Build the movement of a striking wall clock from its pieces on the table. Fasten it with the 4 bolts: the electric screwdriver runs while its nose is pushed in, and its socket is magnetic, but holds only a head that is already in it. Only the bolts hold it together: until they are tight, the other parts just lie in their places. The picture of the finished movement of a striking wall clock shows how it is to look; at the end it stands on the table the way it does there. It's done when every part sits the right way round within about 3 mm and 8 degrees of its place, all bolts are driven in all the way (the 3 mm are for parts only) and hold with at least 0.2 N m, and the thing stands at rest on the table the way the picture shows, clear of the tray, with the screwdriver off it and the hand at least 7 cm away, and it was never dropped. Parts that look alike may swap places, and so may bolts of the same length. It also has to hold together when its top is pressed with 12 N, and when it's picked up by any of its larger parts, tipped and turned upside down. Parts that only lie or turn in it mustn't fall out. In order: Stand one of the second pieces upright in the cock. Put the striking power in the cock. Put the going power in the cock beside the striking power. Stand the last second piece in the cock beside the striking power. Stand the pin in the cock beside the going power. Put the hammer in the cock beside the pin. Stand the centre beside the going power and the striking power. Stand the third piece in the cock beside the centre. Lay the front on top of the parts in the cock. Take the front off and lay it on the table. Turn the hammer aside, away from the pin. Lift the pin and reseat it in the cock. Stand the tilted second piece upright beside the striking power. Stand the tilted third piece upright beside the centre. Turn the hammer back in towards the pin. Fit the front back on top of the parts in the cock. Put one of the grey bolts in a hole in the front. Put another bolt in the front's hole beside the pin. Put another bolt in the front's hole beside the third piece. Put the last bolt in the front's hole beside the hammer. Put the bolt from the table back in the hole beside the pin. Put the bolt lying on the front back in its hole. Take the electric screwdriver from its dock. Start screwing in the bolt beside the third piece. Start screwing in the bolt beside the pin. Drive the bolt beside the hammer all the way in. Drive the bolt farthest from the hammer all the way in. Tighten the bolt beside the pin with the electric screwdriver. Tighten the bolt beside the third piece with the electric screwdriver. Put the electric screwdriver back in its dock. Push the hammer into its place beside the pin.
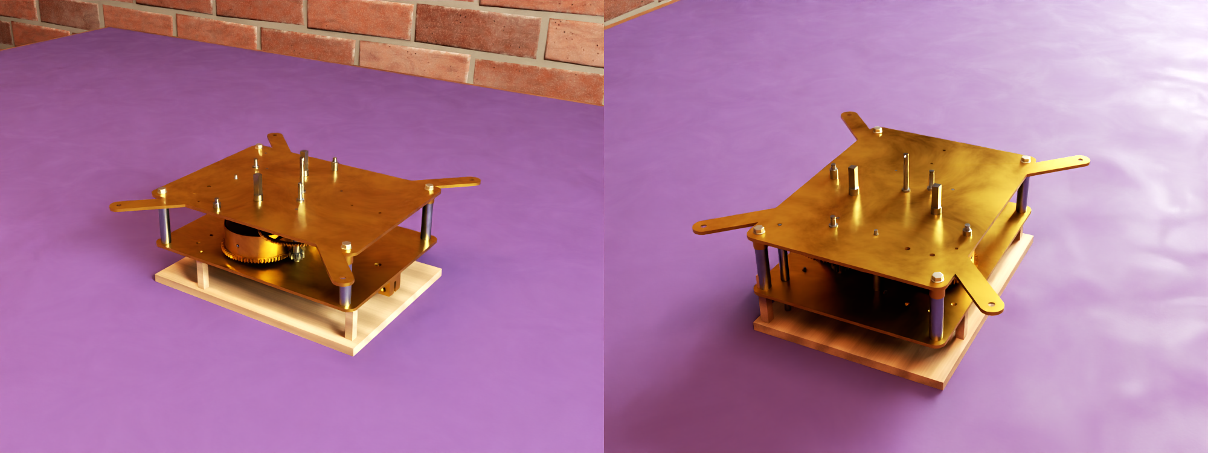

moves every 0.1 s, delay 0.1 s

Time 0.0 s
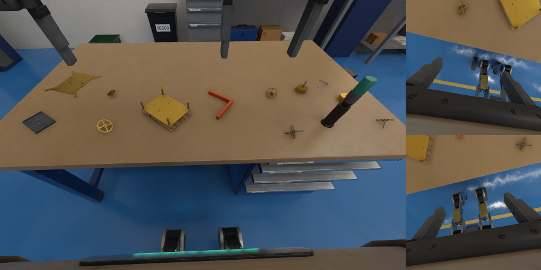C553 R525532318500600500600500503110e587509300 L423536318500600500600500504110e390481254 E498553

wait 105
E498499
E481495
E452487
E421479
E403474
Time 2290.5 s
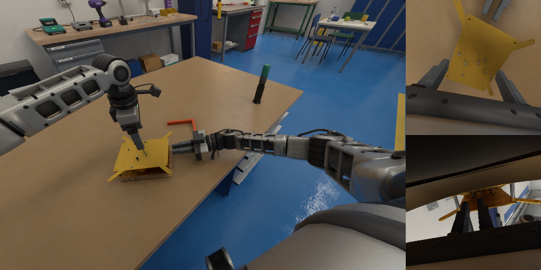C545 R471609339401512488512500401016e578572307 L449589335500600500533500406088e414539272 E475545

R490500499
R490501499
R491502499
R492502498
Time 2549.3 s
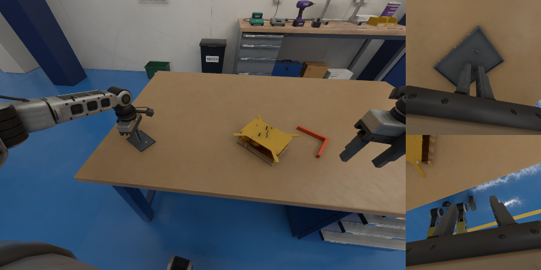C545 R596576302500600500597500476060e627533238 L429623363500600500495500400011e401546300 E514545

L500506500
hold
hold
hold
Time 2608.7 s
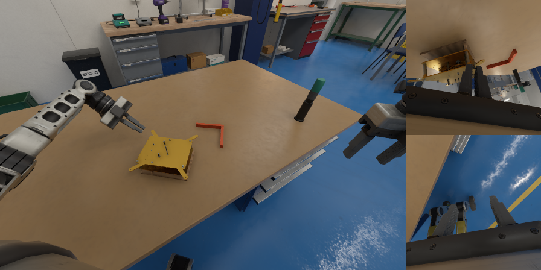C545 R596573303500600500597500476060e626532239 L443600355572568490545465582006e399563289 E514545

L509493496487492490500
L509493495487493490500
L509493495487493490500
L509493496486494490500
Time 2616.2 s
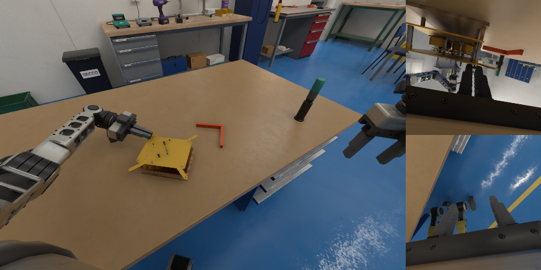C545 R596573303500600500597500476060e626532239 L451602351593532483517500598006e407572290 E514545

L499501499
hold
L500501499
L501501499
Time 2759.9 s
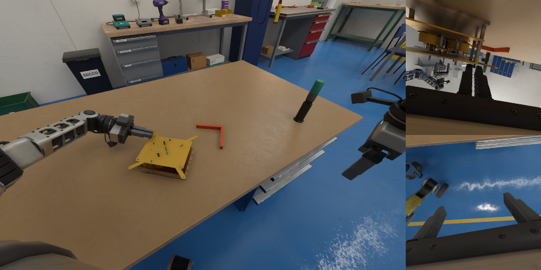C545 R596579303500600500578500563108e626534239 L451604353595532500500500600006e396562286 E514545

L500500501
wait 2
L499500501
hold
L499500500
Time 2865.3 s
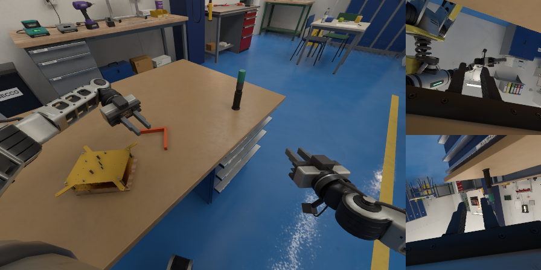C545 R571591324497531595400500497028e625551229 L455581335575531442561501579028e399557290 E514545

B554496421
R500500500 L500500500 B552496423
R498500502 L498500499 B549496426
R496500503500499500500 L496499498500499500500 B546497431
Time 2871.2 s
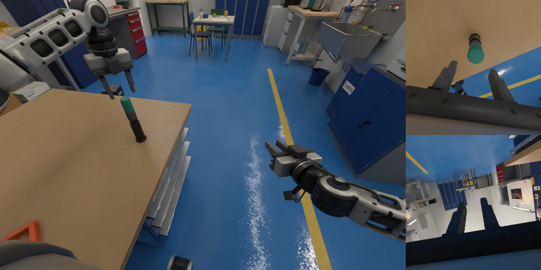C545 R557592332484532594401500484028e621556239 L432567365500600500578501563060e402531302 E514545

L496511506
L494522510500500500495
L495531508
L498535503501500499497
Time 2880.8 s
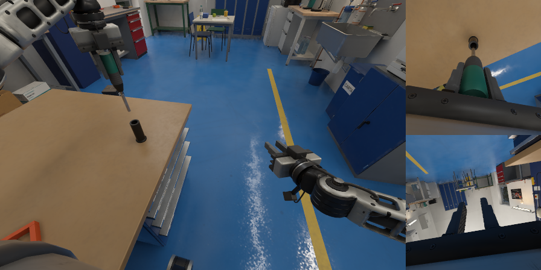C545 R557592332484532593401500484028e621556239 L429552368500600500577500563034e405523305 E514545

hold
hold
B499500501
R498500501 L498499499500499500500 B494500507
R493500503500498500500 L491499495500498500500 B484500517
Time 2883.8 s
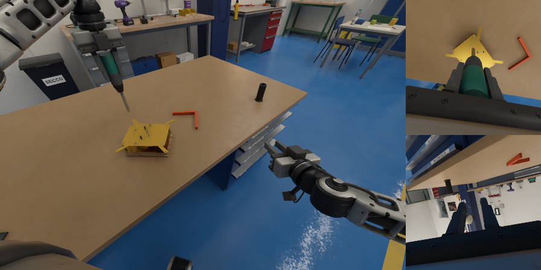C545 R557593332484532593401500483028e621557239 L429553368500600500577500564034e405523304 E514545

hold
R500500500 L500499500
hold
L502500500500502500500
L512504503500508500500
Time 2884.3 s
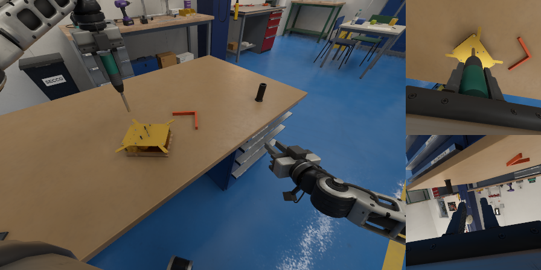C545 R557593332484532593401500483028e621557238 L429553368500600500577500564034e405523305 E514545

L522508506500513500500
L527511507500516500500
L527512507500517500500
L528511507500517500500
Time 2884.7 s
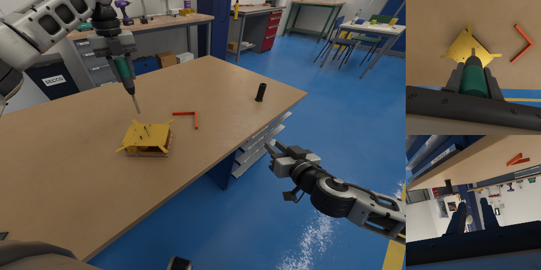C545 R557593332484532593401500483028e621557239 L438557370500600500588500547034e409524307 E514545

L529510507500517500500
L530511507500517500500
L529512506500517500500
L529512506500517500500
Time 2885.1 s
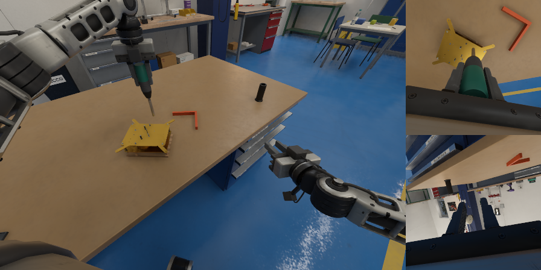C545 R557593332484532593401500483028e621557239 L451562374500600500597500522034e418526312 E514545

L527513505500515500500
L520515504500511500500
L511514503500507500500
L504508501
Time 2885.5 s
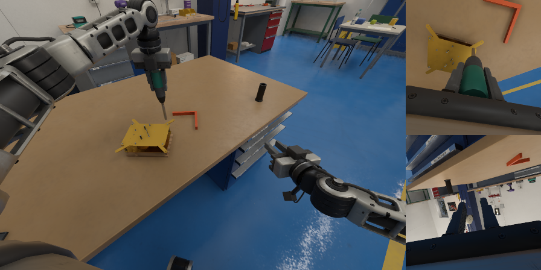C545 R557593332484532593401500483028e621557239 L461569376500600499600500502034e426528315 E514545

hold
hold
hold
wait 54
L500500498
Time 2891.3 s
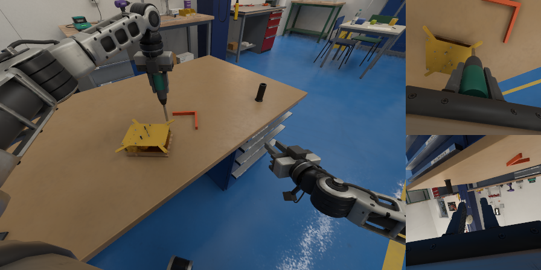C545 R557593332484532593401500483028e621557239 L462570376500600499600500501034e427529315 E514545

L500502495
L500504493
L501504495e494500498
L501503498
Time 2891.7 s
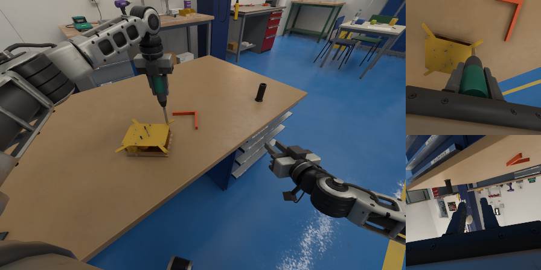C545 R557593332484532593401500483028e621557239 L462572374500600499600500501034e425531314 E514545

L500503500
L500503500
hold
hold
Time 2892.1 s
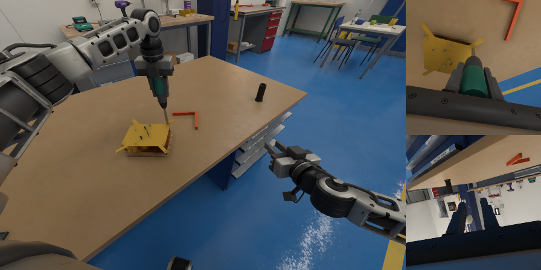C545 R557593332484532594401500483028e621557239 L462573374500600499600500501034e424531314 E514545

hold
hold
hold
hold
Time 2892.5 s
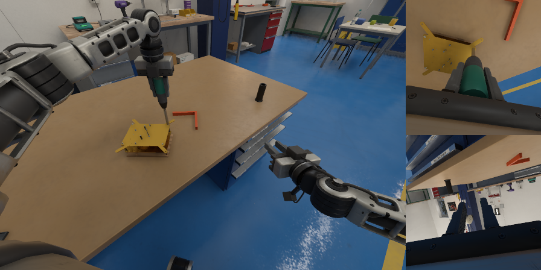C545 R557593332484532594401500483028e621557239 L462573374500600499600500501034e424531314 E514545

L500502501501494501500
L500502501501488501500
L500502501501484500500
L499502501501483500500
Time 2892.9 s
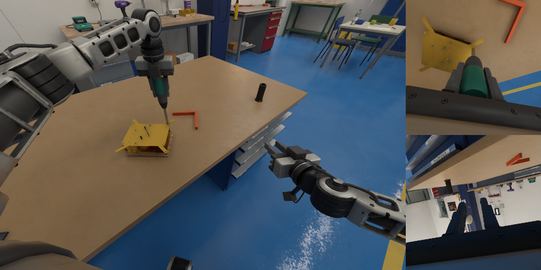C545 R557593332484532593401500483028e621557239 L462573374500600499599500513034e424531314 E514545

L499503501501482500500
L499503501501482500500
L499503501501482500500
L499503500500482501500
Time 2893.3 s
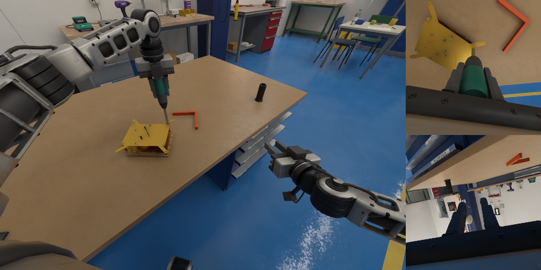C545 R557593332484532594401500483028e621557239 L462573374501600499592500538034e424531314 E514545

L500503500500483501500
L500503500501483500500
L499503500501482500500
L499503501500482500500e499499500
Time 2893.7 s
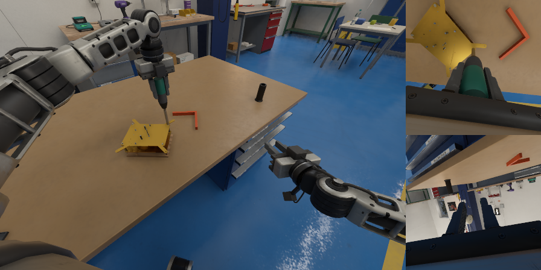C545 R557593332484532594401500483028e621557239 L462573373500600500580500561034e424532314 E514545

L499503501500483501500
L500502500500483500500
L500502500500483500500
L500502500500485500500
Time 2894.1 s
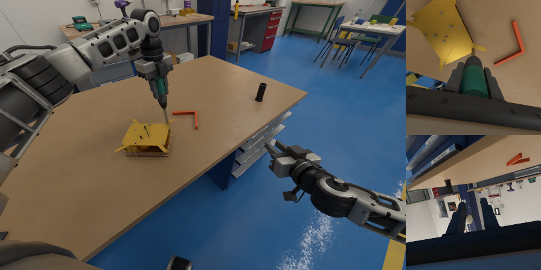C545 R557593332484532593401500483028e621557239 L462573374500600500564500577034e424531314 E514545

L500502500500491500500
hold
hold
hold
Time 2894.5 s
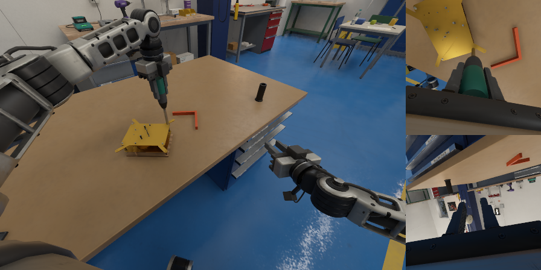C545 R557593332484532594401500483028e621557239 L462573374500600500552500585034e424532314 E514545

hold
hold
hold
hold
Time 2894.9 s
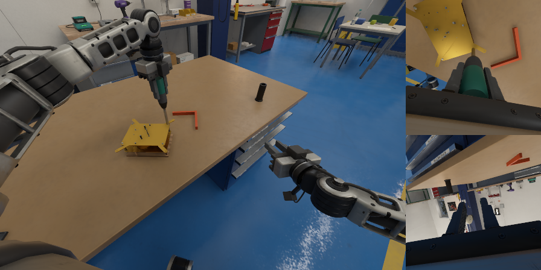C545 R557593332484532594401500483028e621557239 L462573374500600500552500585034e424532314 E514545

hold
hold
hold
hold
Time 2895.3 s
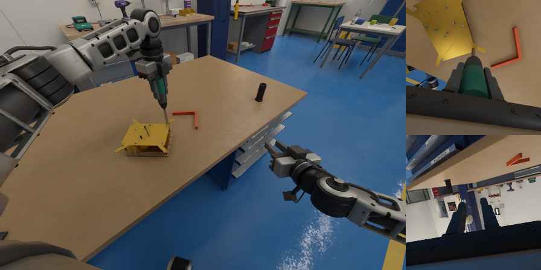C545 R557593332484532594401500483028e621557239 L462573374500600500552500585034e424532314 E514545

hold
hold
hold
hold
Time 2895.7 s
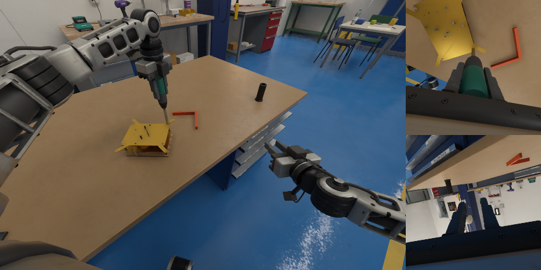C545 R557593332484532594401500483028e621557239 L462573374500600500552500585034e424532314 E514545

hold
hold
hold
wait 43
L500505501
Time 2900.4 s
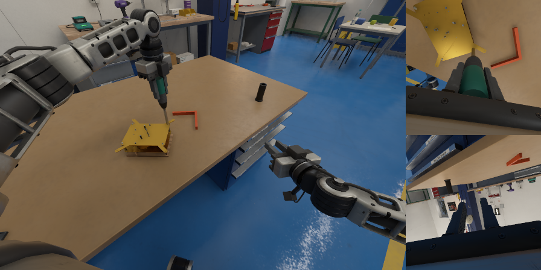C545 R557593332484532594401500483028e621557239 L462573374500600500552500585034e424532314 E514545

L501507501
hold
hold
hold
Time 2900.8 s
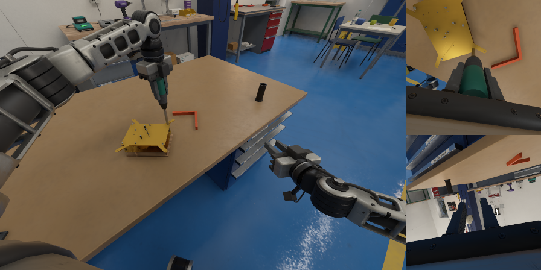C545 R557593332484531594401500483028e621557239 L462574374500600499552501585034e424532314 E514545

hold
hold
hold
hold
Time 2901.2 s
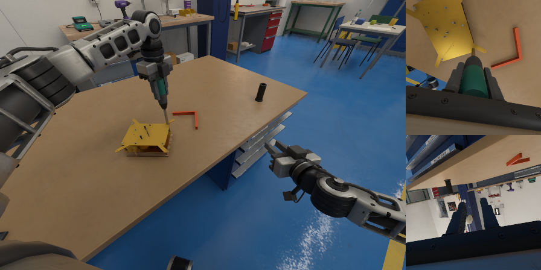C545 R557593332484531594401500483028e621557239 L462574374500600499552501585034e424532314 E514545

L500504500
hold
hold
hold
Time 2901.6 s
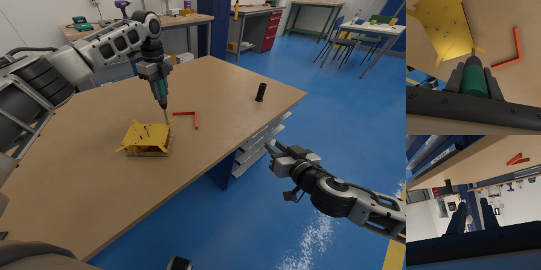C545 R557593332484532594401500483028e621557239 L462574374500600500552500585034e424532314 E514545

hold
L500501500
L500500500
L500500500
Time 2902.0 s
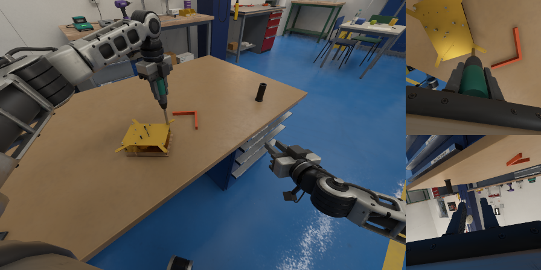C545 R557593332484532594401500483028e621557239 L462574374500600500552500585034e424532314 E514545

hold
hold
hold
hold
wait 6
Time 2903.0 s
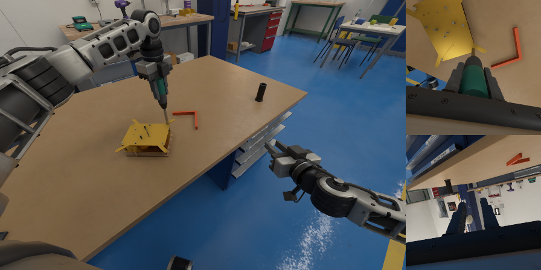C545 R557593332484532593401500483028e621557239 L462573374500600500552500585034e424532314 E514545

hold
hold
hold
hold
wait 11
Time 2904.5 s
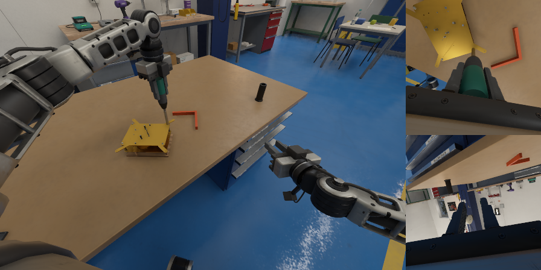C545 R557593332484532593401500483028e621557239 L462573374500600500552500585034e424532314 E514545

hold
hold
hold
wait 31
L500498501
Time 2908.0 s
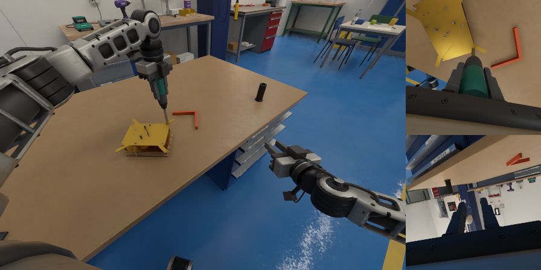C545 R557593332484532594401500483028e621557239 L462573374500600500552500585034e424532314 E514545

L500494501
L500491501
L500488500
L500489500
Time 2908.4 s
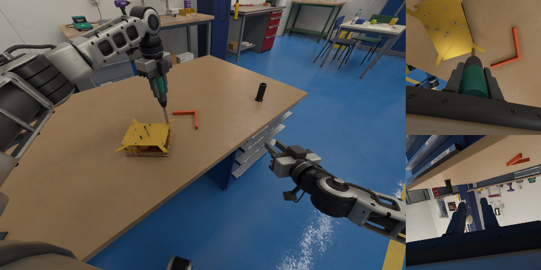C545 R557593332484532593401500483028e621557239 L462571374500600500552500585034e424531314 E514545

L500488500
L496485497
L490483493500502500500
L478484486500504500500
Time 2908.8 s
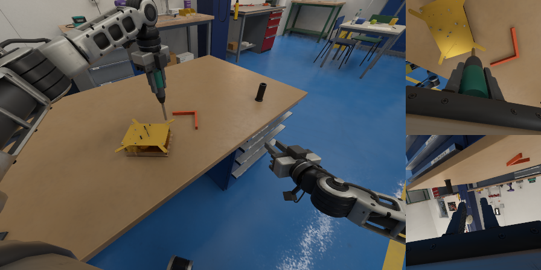C545 R557593332484532593401500483028e621556239 L461566373500600500552500585034e424529314 E514545

L468486480500506500500e465496485
L460488476500507500500
L457491474500508500500
L456500473499508500500
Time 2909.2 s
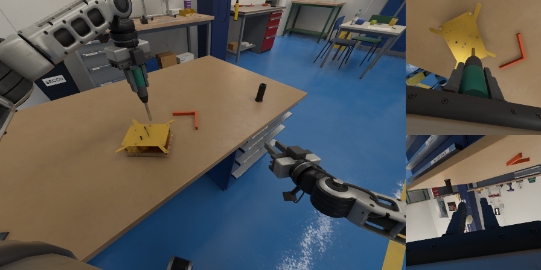C545 R557593332484532593401500483028e621557239 L446561364500600500560500580034e410528308 E514545

L455507472499508500500
L456513472499508500500
L460515474500507500500
L472517482500505500500
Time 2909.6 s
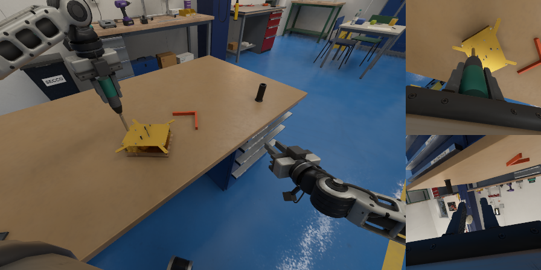C545 R557593332484532593401500483028e621557239 L427565352500600500570500572034e393531295 E514545

L484518490500503500500
L494512495
hold
L500499500
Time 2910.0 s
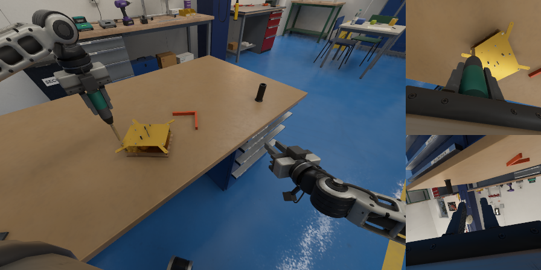C545 R557593332484532593401500483028e621557238 L421571348500600500572500569034e386532286 E514545

hold
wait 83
L501499499
L504500495
L507501492499500500500
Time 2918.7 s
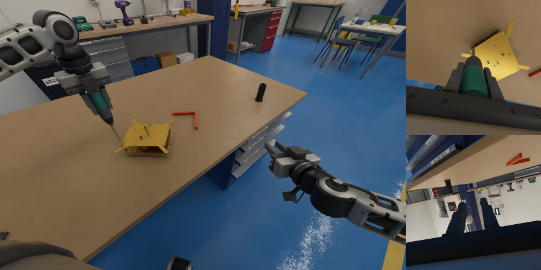C545 R557593332484532593401500483028e621557238 L421571347500600500572500569034e386532286 E514545

L507502493
L505503496
L502504499
L500503500500501500500
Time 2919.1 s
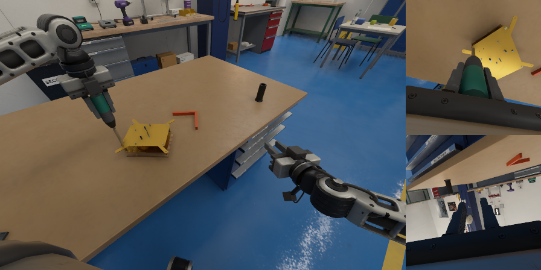C545 R557593332484532593401500483028e621557239 L423573345500600499572500569034e386533286 E514545

L500503500
hold
hold
hold
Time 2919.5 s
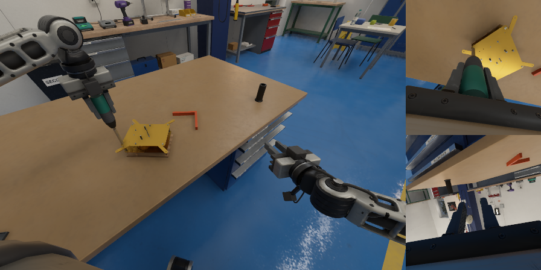C545 R557593332484532594401500483028e621557239 L423573345500600499573500569034e386533286 E514545

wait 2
L500502500500496500500
L500502500500490500500
L500501500500486500500
L500501499500483500500
